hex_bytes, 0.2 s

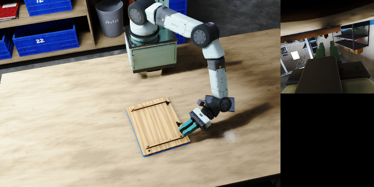R 128 1120 846, -83 28 -49, 51 -1 -86, 18. Camera 1173, -5 71 70, 100 6 0

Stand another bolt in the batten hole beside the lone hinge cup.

7777C66DC7E691F85AE19
